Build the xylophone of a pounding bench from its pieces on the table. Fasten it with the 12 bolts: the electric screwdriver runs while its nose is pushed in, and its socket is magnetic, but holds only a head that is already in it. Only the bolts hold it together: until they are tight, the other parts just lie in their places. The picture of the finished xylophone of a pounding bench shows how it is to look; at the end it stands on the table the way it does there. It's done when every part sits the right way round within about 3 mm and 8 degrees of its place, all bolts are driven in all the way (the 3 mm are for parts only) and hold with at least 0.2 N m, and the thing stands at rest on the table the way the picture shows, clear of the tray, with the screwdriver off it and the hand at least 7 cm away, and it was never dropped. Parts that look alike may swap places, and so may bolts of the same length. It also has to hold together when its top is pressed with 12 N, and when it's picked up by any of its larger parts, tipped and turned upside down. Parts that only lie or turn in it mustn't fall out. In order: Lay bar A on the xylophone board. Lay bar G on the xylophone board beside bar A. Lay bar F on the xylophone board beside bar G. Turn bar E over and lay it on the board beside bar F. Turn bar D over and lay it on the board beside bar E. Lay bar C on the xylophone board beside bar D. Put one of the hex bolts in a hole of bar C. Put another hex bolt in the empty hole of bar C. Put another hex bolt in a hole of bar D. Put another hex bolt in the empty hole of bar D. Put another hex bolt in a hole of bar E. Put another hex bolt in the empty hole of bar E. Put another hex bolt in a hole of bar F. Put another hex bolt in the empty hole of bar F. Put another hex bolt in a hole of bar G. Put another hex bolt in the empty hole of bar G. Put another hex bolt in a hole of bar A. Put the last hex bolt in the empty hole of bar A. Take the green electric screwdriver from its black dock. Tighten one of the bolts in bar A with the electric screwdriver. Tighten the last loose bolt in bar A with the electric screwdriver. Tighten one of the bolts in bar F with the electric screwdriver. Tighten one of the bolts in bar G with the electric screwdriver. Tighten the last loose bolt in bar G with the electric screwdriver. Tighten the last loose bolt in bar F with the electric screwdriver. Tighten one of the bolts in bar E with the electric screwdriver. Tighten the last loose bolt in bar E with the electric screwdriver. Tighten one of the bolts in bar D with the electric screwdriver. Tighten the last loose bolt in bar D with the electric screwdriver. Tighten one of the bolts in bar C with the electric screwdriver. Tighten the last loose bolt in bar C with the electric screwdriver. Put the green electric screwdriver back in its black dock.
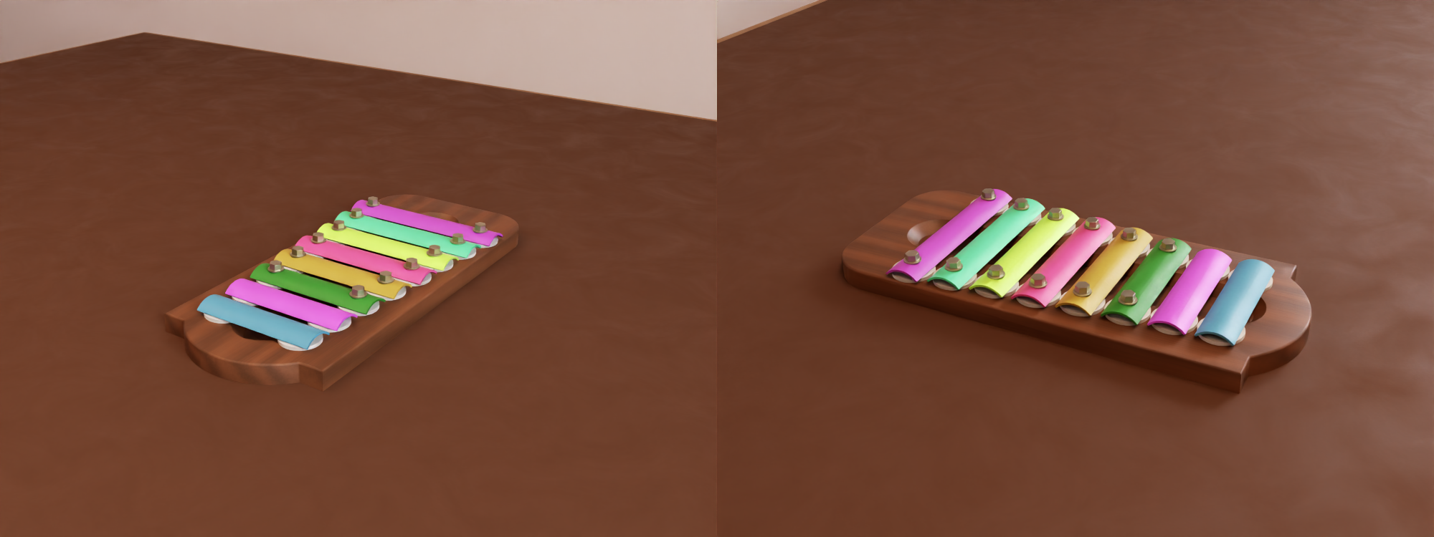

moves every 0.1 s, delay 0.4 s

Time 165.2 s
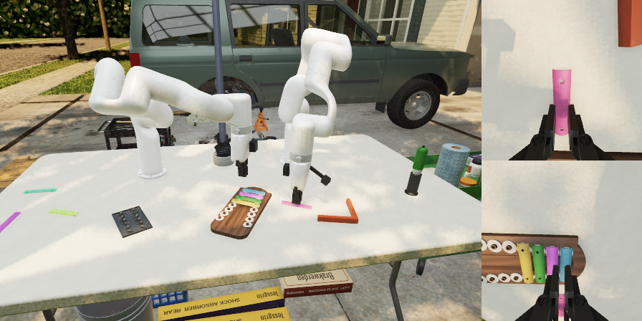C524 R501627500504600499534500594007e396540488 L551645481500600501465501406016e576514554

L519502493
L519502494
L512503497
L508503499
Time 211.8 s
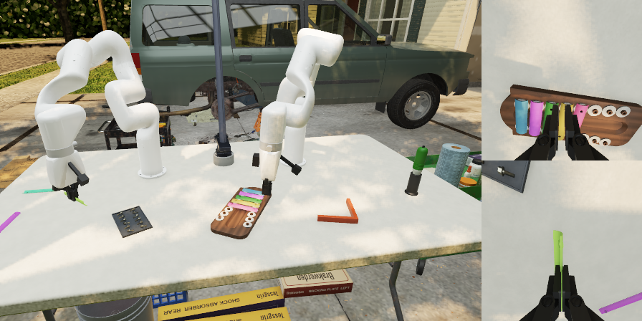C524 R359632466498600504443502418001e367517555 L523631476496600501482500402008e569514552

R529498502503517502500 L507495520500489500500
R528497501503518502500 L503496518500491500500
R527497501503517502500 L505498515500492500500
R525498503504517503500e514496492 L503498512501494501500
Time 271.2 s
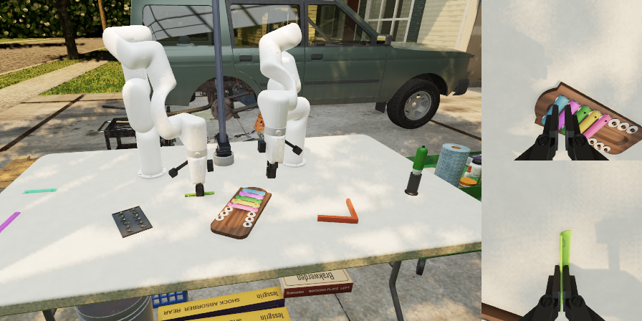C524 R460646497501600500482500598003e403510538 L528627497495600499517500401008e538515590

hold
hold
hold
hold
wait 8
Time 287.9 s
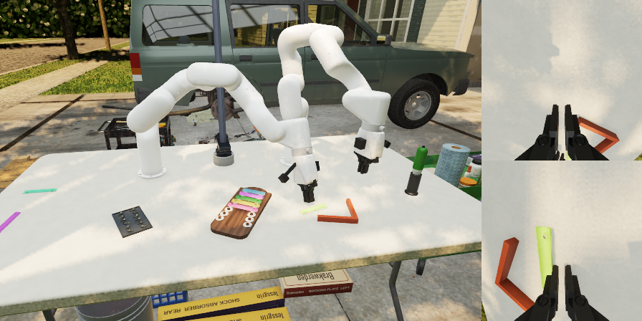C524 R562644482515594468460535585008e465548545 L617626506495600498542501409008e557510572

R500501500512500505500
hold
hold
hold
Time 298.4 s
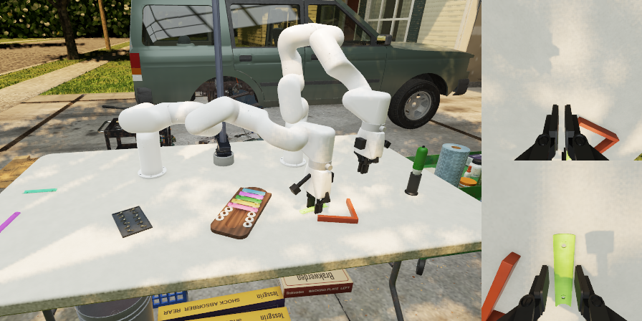C524 R565648473500600500457500590034e468586517 L617626506495600498542501409008e557510572

Re500505501
Re500505500
Re500505500
Re500505501
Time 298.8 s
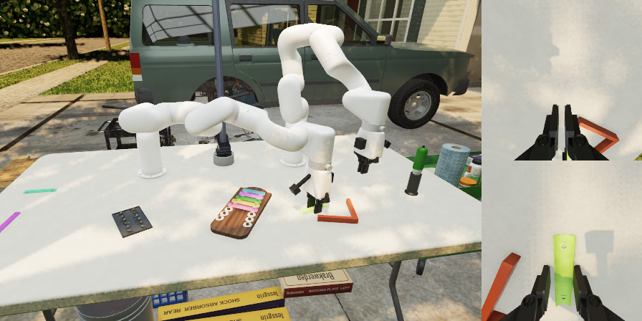C524 R565648473500600500457500590026e468585517 L617626506495600498542501409008e557510572

Re500505501
Re500505501
Re500505501
Re500505501
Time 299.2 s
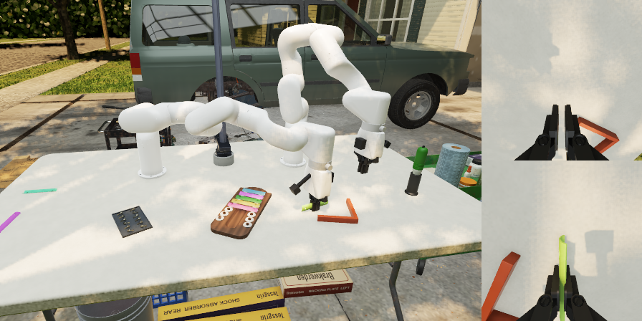C524 R565648473500600500457500590005e468585517 L617626506495600498542501409008e557510572

Re500505501
Re500505501
Re500505501
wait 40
R501499500
R500496501e504476510
R497492503499499500500
R497491503494500497500e505445535
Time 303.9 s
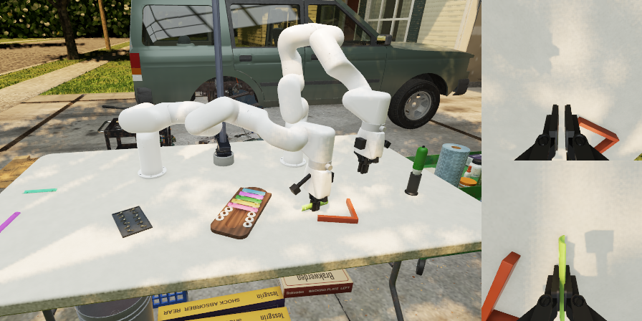C524 R565648473500600500457500590005e468585517 L617626506495600498542501409008e557510572

R496494503489501495500
R497496503485501494500
R498496501483500493500
R499499504482500492500
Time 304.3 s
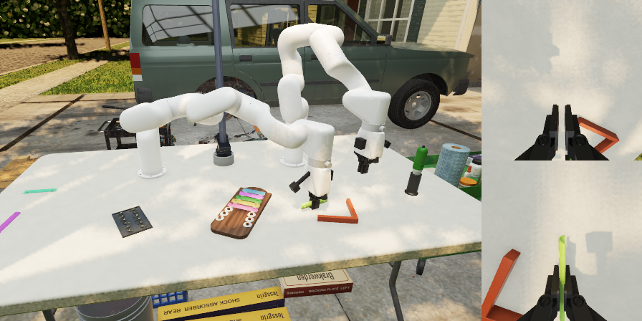C524 R565645474501600499457502590005e469575521 L617626506495600498542501409008e557510572

R499500504482500492500
R500500504483500492500
R500500504484500493500
R500502503489500496500
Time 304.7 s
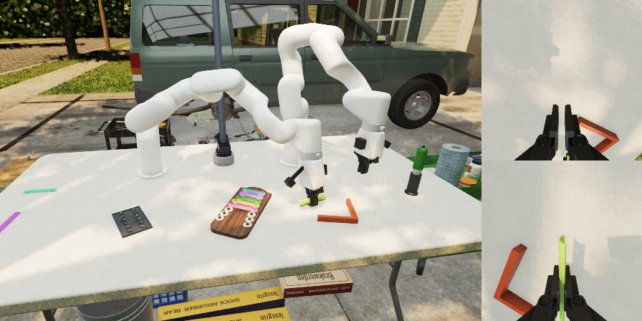C524 R564644475511597478459525588005e469557539 L617626506495600498542501409008e557510572

R500505502495500498500
R500504499
R500503501
R501501501
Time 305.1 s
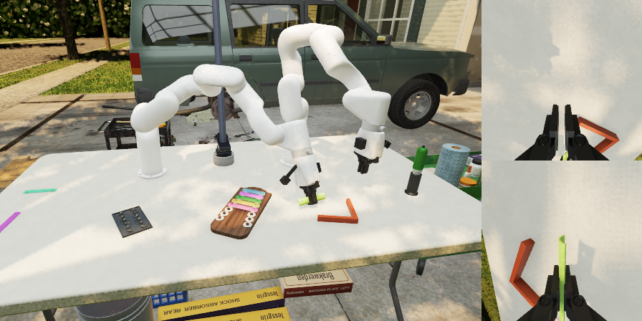C524 R563644478521587456462549579005e468554554 L617626506495600498542501409008e557510572

hold
hold
hold
hold
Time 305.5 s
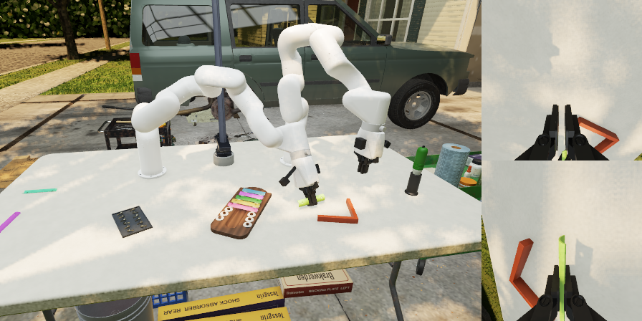C524 R563645477522586454463551578005e468556557 L617626506495600498542501409008e557510572

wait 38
R500500500500500500514
R500500500500500500503
hold
hold
hold
hold
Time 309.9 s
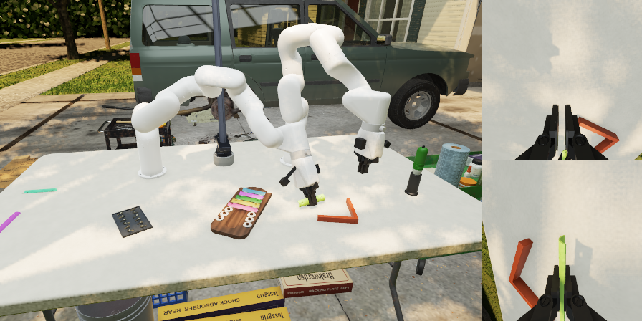C524 R563645477522586454463551578006e468556557 L617626506495600498542501409008e557510572

hold
R500501500
hold
hold
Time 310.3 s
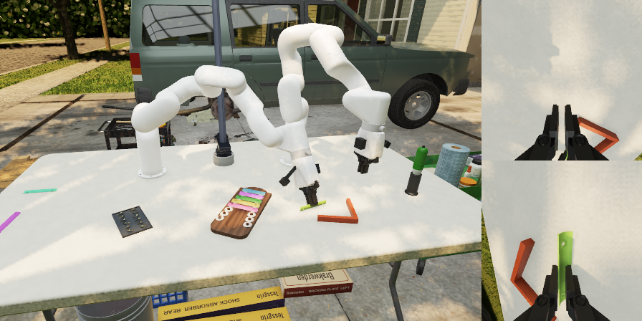C524 R564645477522586453463551577008e468556557 L617626506495600498542501409008e557510572

hold
hold
hold
hold
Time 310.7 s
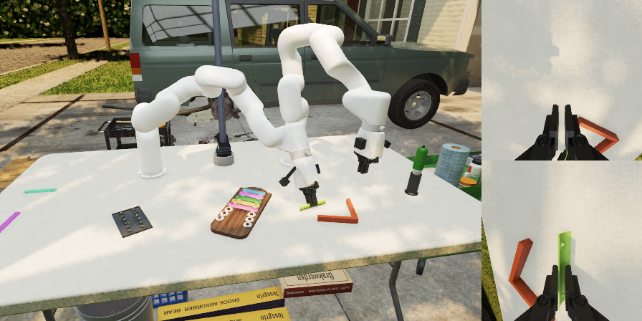C524 R563645477522586454463551578008e468556557 L617626506495600498542501409008e557510572

hold
hold
hold
hold
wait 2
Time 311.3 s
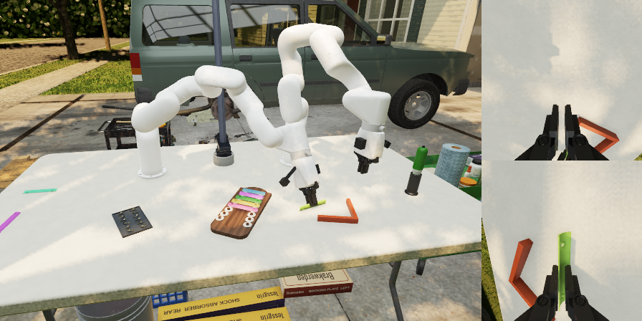C524 R564645477522586454463551578008e468556557 L617626506495600498542501409008e557510572

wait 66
R500500501
R499500503
R498500505
R497501506
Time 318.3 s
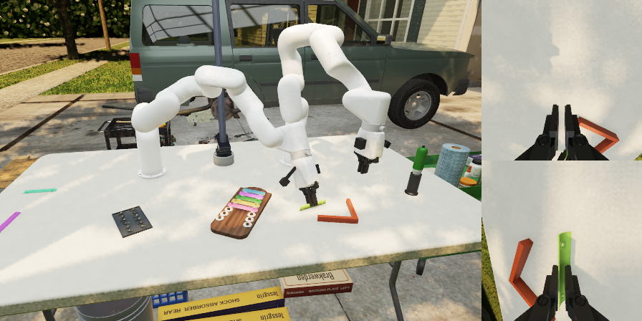C524 R564645477522586454463551578008e468556557 L617626506495600498542501409008e557510572

R497501505
R497500505
R498500505503501501500
R499500504509501505500
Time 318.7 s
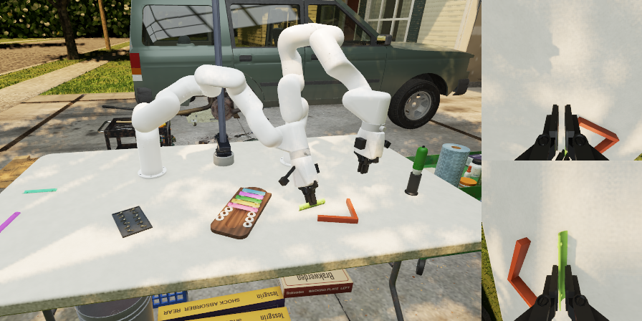C524 R563645479522586454463551578008e468556558 L617626506495600498542501409008e557510572

R499498501514500507500
R499498503516500507500
R499499503516500508500
R500499501517500508500
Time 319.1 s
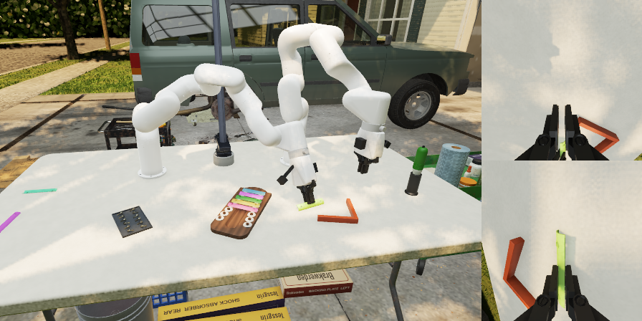C524 R562646481520588457463548580009e467554559 L617626506495600498542501409008e557510572

R499500499517500507536
R499500499516500507500
R500499500513500506500
R499499500507500503500
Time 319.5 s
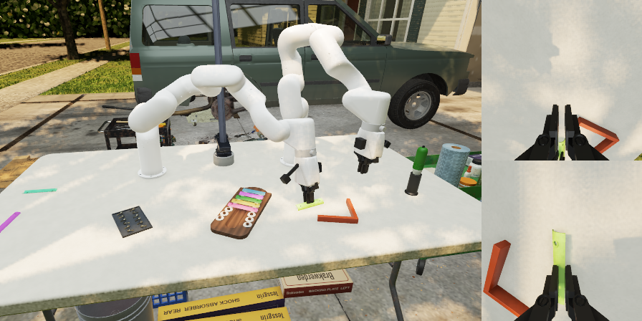C524 R562645482509597478459524588008e468554548 L617626506495600498542501409008e557510572

R500500500
hold
hold
hold
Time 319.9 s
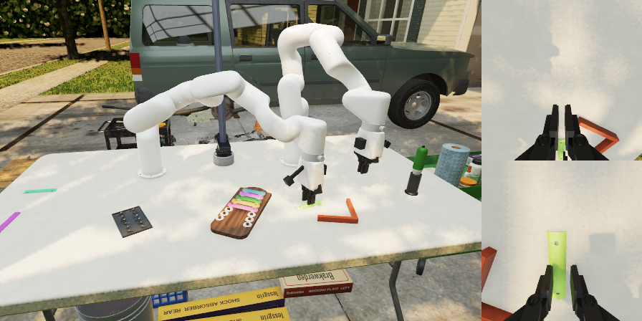C524 R561645482500600499458501591027e469561535 L617626506495600498542501409008e557510572

hold
hold
hold
hold
